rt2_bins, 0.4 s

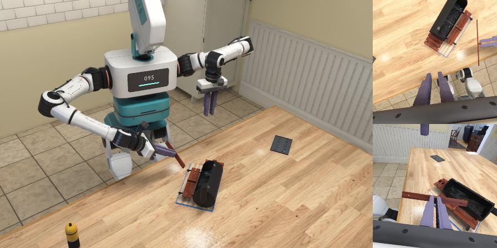R 446 -8 147, -1 84 -54, 100 1 0, 7. L 376 204 271, 1 -1 -100, 0 -100 1, 19. Base. Camera 1522 -521 1094, -74 39 -55, 44 90 6

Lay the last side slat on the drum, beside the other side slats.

0 135 129 120 71 127 121 255 126 182 144 128 128 128 218 128 128 128
